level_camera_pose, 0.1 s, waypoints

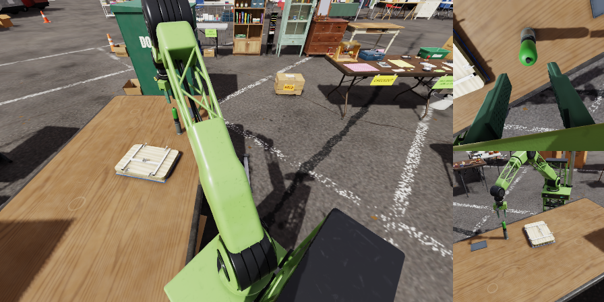R -342 532 983, 0 100 0, 36 0 93, 48. Base. Camera 790, 0 71 71, 100 0 0
R414633496500600500536500593048 B500500500

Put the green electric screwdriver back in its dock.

R414628496500600500536500593048
